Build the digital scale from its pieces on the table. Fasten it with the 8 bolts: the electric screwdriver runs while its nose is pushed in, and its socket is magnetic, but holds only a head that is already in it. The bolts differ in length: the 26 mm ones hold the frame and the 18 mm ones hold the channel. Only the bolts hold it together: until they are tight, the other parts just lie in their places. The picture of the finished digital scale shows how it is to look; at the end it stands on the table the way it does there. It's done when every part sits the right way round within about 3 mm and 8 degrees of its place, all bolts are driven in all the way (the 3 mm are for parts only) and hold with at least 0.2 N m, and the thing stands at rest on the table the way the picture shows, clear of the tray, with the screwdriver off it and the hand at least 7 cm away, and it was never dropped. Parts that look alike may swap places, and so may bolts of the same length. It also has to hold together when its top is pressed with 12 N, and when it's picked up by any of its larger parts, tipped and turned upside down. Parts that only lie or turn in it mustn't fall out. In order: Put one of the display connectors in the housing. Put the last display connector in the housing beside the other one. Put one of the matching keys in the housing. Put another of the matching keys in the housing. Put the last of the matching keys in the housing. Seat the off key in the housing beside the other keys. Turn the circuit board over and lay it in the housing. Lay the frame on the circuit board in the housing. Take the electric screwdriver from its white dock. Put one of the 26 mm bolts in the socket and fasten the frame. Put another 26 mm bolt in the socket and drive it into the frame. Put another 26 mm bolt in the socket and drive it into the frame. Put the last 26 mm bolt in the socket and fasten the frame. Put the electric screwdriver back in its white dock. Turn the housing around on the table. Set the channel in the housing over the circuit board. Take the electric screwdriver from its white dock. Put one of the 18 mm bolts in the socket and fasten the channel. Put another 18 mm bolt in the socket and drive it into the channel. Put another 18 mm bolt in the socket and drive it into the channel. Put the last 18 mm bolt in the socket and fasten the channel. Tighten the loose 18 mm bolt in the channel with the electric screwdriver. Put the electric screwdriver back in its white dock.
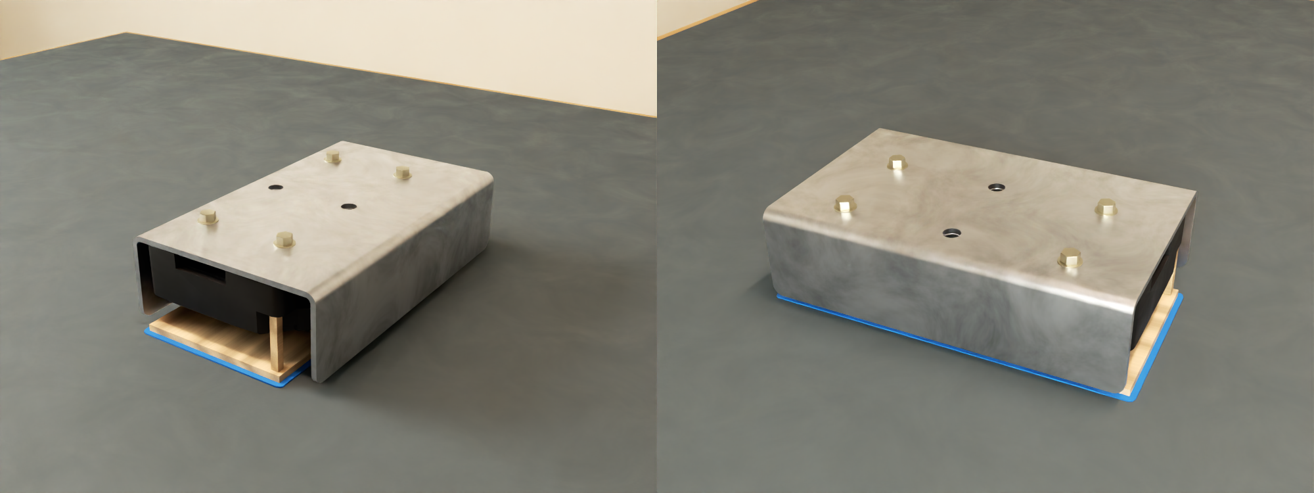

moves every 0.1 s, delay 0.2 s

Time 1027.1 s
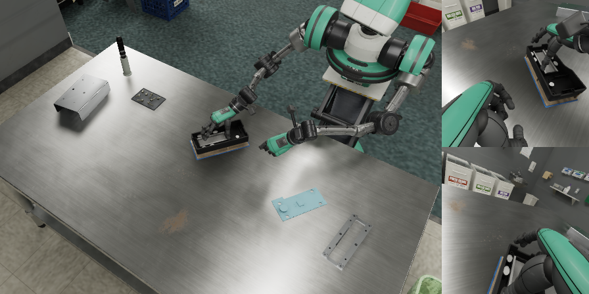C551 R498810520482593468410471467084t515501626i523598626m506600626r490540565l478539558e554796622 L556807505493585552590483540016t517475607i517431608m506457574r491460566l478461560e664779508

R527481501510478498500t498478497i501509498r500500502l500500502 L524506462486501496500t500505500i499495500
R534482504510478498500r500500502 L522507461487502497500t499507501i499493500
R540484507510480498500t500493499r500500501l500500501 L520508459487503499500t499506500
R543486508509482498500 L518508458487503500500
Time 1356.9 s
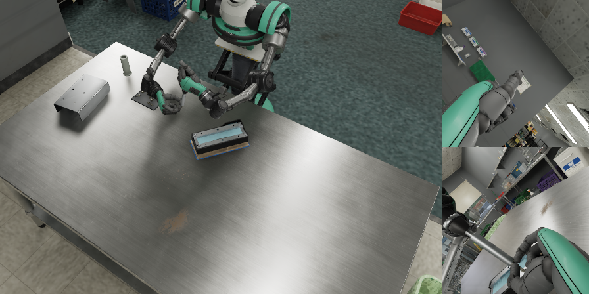C551 R461795550598511482481507402000t518539607i519554607m507545563r490543556l478542551e431800665 L470739555484468593591532526000t566405579i522457575m505458574r489461572l471457573e546787582

Ri503486490
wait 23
Ri503486491
hold
hold
R501499501t503516488
hold
Rt503516489
R500498500
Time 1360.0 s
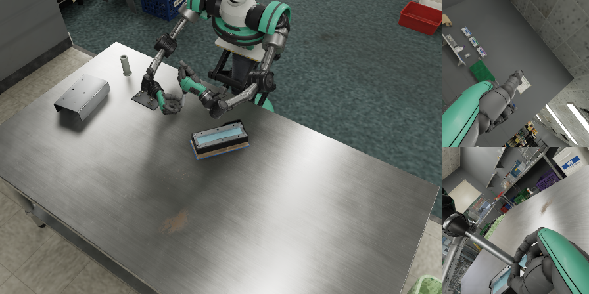C551 R461795550598510482481507402000t518540606i519555608m507545563r490543556l478542551e431800665 L470740555484468593591532526000t566405579i522457575m505458574r489461572l471457573e546787582

Rt503515490
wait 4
R501499500t502509495i502491495
R500500501t500501500i500499500
R496500502t500499500i500501500
R489499503t500498500i500502500
R482499503499501502500t500498499i500502499
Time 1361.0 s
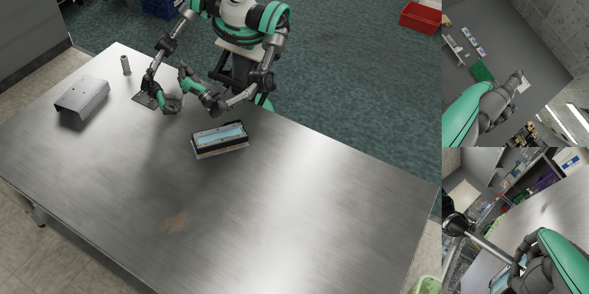C551 R461795550598510482481507402000t518539606i519555608m507545563r490543556l478542551e431800666 L470740555484468593591532526000t566405579i522457575m505458574r489461572l471457573e546787582

R479501503499503506500t500497500i499503500
R484507501498506512500t500494500i499506500m500499505r500499502l500500503e488495510
R497512497497510519500m500498507r500498506l500499503
R506517495497513524500m500498507r500498506l501498506 L500501499499498499500
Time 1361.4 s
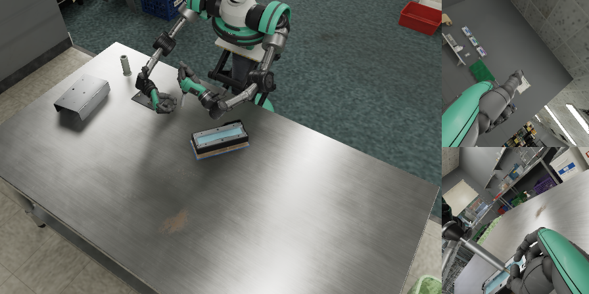C551 R453796550596519477476503403001t518535606i518559608m507544564r490542557l478541552e428798668 L470740555485467593591531526000t566405579i522457575m505458574r489461572l471457573e546787582

R508519494496514524500m499500506r500499503l500499503 L499506494497493496500
R506515495496511520500t500499500r500500502l500500503 L498512488495488492500
R505509497497507513500m500501503r500500502l500500502 L497518483492484489500
R503505499499504507500 L496523480491481488500
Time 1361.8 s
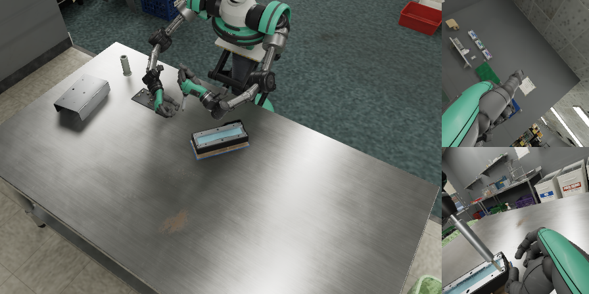C551 R455805547578547459460486409006t518532606i518563608m506543572r490540563l478540557e423797673 L468743552473471592590526534000t566405579i522457575m505458574r489461572l471457573e550788582

R503503500500502504500r500500502l500500501 L496526481492480488500
R502501500499501503500r500500502l500500501 L497525485493484490500
R501501500499501502500 L499522493496492494500
R500502501500501501500l501499501 L500516499
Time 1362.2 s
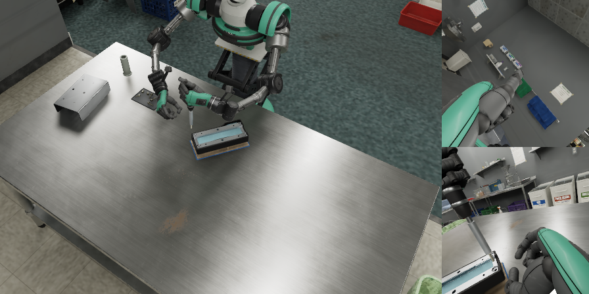C551 R456806546573552455458481411006t518532606i518563608m506543574r490540565l478540559e423797674 L466755543446488584582516555000t566405579i522457575m505458574r489462572l471457573e559792581

R500501501 L500508501499499499500
hold
hold
hold
